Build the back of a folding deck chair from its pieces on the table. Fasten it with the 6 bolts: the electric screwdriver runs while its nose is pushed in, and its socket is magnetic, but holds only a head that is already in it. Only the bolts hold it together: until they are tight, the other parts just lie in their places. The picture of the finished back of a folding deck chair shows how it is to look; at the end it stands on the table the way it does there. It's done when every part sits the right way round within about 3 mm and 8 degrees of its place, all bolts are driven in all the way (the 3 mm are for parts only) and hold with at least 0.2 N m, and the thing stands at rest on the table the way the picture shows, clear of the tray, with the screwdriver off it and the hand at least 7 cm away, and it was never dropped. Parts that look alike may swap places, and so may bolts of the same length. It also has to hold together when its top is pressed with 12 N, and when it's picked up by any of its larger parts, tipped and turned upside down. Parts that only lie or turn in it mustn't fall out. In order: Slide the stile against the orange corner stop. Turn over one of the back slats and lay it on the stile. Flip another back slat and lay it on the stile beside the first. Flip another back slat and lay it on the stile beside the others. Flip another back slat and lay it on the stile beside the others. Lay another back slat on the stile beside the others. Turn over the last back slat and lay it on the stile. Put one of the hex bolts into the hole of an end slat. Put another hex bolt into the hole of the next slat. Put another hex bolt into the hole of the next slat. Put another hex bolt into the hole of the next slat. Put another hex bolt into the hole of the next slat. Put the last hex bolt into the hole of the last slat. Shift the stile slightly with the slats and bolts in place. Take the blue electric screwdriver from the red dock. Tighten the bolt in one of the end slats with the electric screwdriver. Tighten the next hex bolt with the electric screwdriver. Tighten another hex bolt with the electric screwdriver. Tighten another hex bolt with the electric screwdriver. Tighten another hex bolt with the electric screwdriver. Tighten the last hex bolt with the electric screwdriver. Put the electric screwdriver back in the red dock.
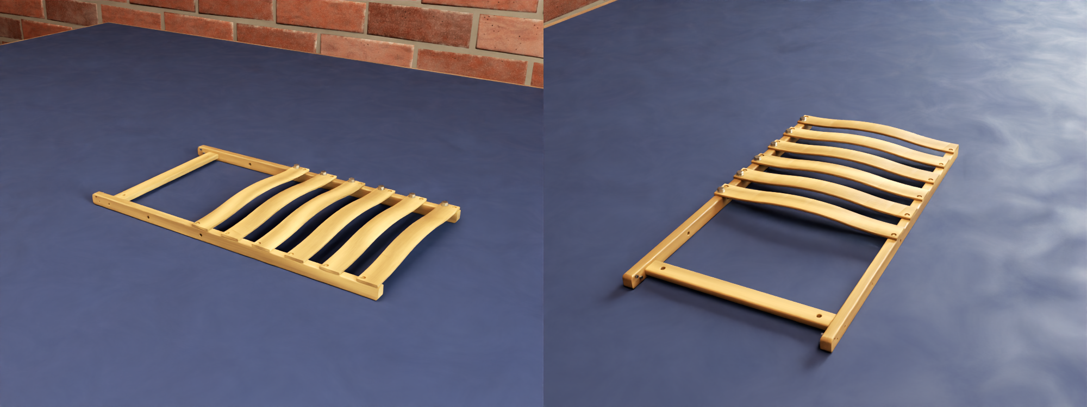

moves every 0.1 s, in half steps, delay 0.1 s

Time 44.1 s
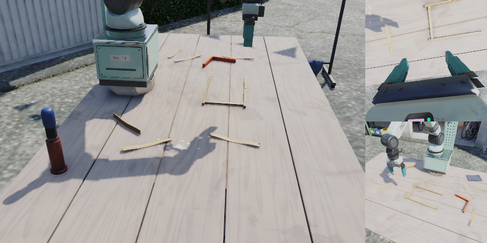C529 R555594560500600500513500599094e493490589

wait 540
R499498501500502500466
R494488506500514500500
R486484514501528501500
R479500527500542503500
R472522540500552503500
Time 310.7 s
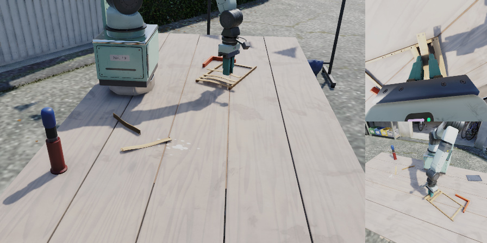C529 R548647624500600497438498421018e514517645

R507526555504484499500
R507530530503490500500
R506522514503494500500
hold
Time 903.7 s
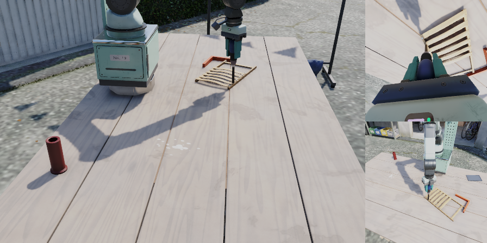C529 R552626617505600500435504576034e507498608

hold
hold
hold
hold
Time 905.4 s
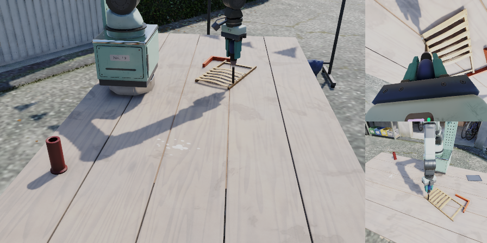C529 R552627617505600500435504576034e507498608

hold
hold
hold
hold
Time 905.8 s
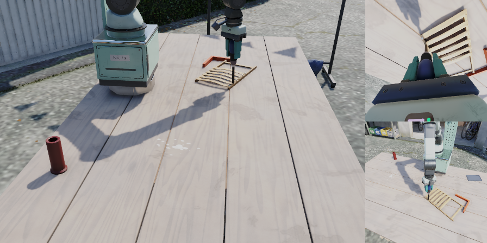C529 R552627617505600500435504576034e507498608

hold
hold
hold
hold
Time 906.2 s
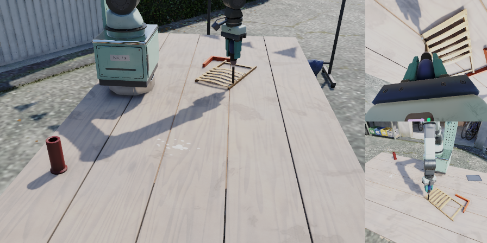C529 R552627617505600500435504576034e507498608

hold
hold
hold
hold
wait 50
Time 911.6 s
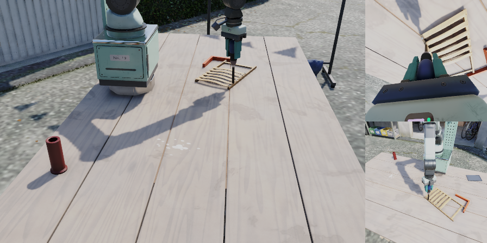C529 R552627617505600500435504576034e507498608

hold
hold
hold
hold
hold
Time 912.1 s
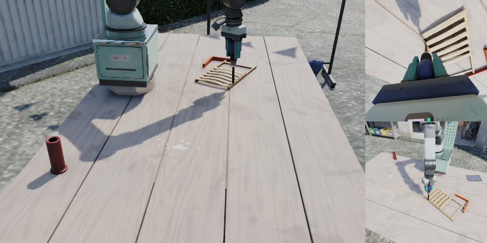C529 R552627617505600500435504576034e507498608

hold
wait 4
R500506503497500503500
R503504508493500507500
R509502517484500513500
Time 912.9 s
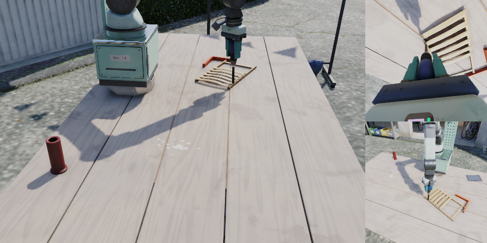C529 R552627617505600499435504576034e507499608

R513504524479500516500
R516506530473500518500
R517510531472500520500
R517512531472500520500
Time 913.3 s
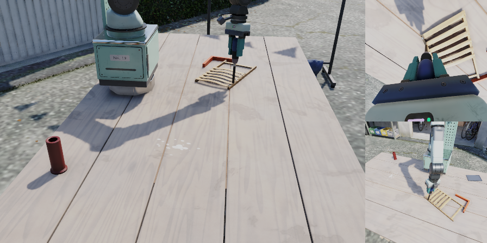C529 R554626622494598483434509575034e511503621

R517514531473500518500
R516516530475498517500
R514516525480500514500
R511512520486500509500
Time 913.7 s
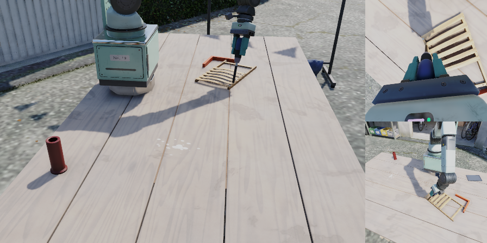C529 R558628628481591462432516572034e517515634

R507504513496500504500
R506496508
R504488504504500499500
R503484500507500496500
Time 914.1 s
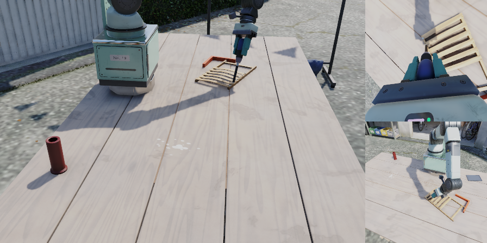C529 R560629631477587456432518571034e519520638

R497484497514500491500
R494480492521500487500
R491476486528500483500
R491476480530500481500
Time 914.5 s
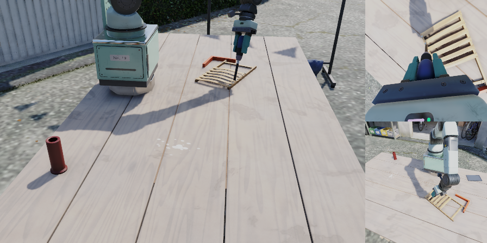C529 R560626630482592465433515572034e516513633

R490478479531500480500
R490482482530500481500
R493488487527500484500
R497494492523500486500
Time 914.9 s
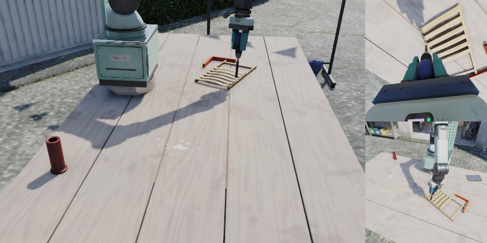C529 R558622626496599486434508575034e509501621

R500498494517500489500
R500500497510500493500
R499500499506500497500
hold
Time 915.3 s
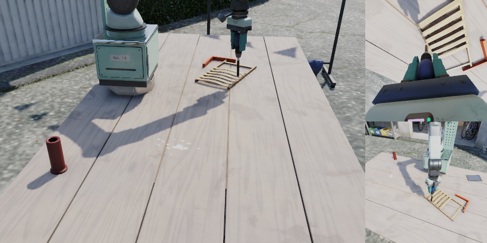C529 R557621625504600499435503576034e507498613

hold
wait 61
R499500499
R494506497
R491512494499500501500
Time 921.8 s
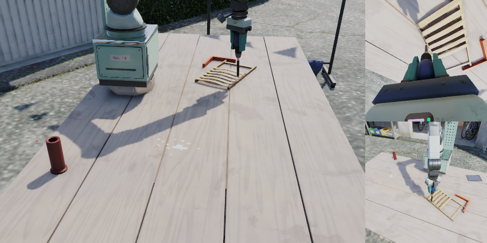C529 R557622625504600500435503576034e507498612

R494514494
R499516499
R500516500
R500516500
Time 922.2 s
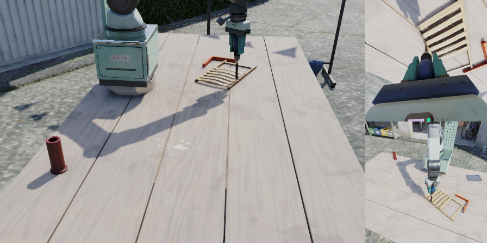C529 R556625624503600499435503576034e508500612

hold
R499506501
R499504501
hold
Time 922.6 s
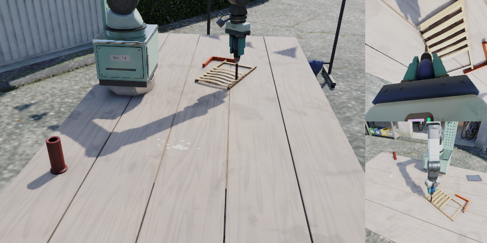C529 R556626624503600499435503576034e509500612

R500506500
hold
hold
R499504501
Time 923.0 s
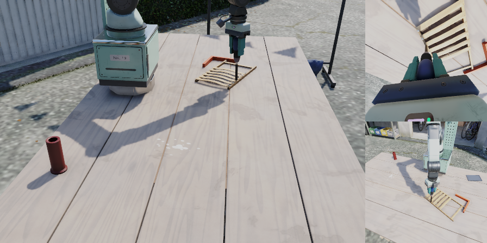C529 R556626624503600499435503576034e509500612

R499506501
hold
R499506501
hold
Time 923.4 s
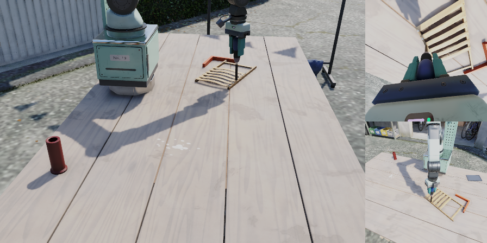C529 R556626624504600499435503576034e509500613

hold
R499506501
hold
hold
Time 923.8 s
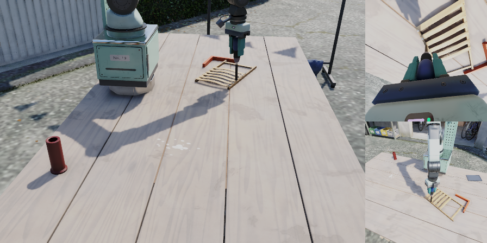C529 R556626624504600499435503576034e509500613

hold
R499506501
hold
hold
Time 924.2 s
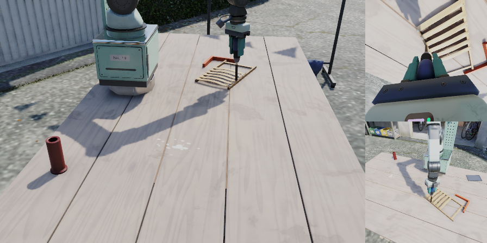C529 R556626624504600499435503576034e509500613

R497506500
hold
R499506501
R499506501
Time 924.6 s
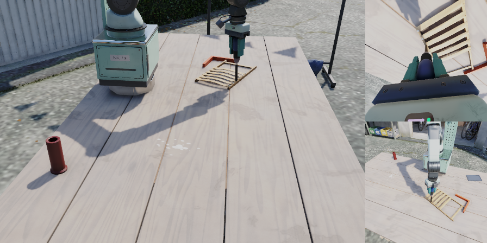C529 R556627624504600499435503576034e509500613

hold
hold
R499506501
hold
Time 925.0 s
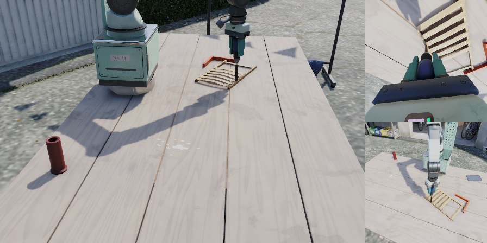C529 R556627624504600499435503576034e509500613

hold
hold
R499508501
hold
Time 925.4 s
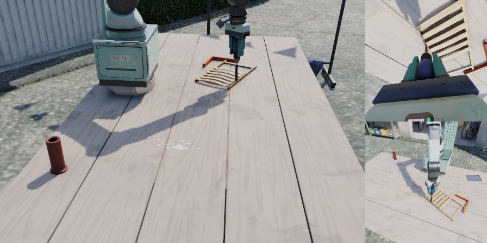C529 R556627624504600499435503576034e509501613

R499506501
hold
hold
hold
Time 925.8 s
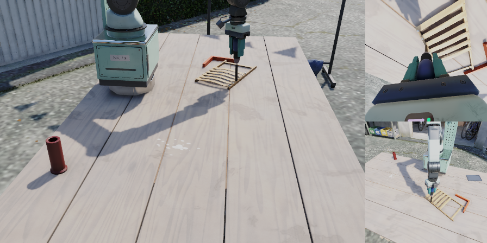C529 R556627624504600499435503576034e509501613

hold
hold
hold
hold
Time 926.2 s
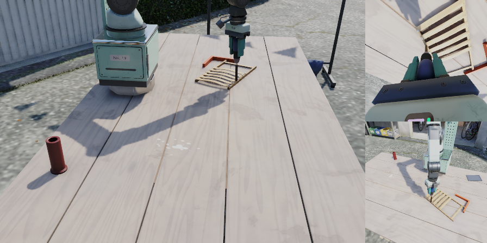C529 R556627624504600499435503576034e509501613

hold
hold
hold
hold
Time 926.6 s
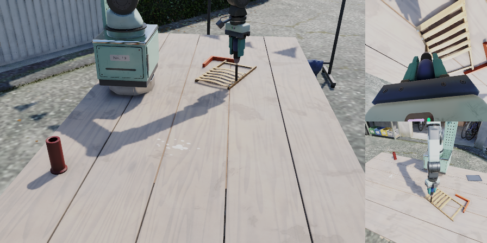C529 R556627624504600499435503576034e509501613

hold
hold
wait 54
R501506507494500506500
R507506516487500510500
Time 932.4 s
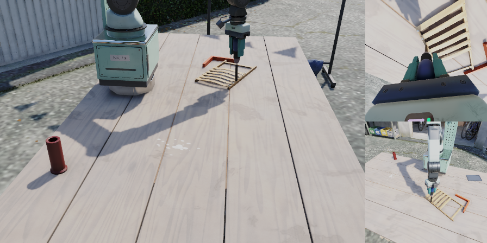C529 R556627624503600499435503576034e509501613

R510504524480498514500
R514504528476498516500
R516506532473500518500
R517510534472500520500
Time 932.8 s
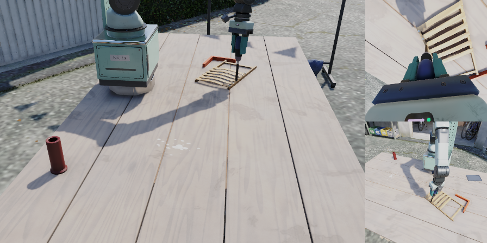C529 R559626629493598481433509574034e512505624

R517514537472500520500
R516514535475500517500
R513514530480500514500
R513510524486500511500
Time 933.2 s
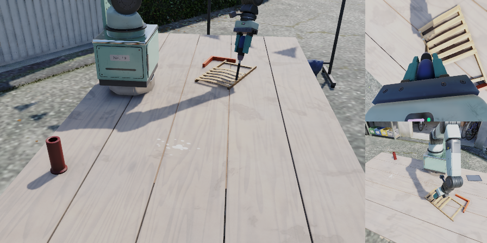C529 R562628635480590460432517571034e517518638

R510504516493500507500
R507496510
R504490504501500499500
R503486503506500497500
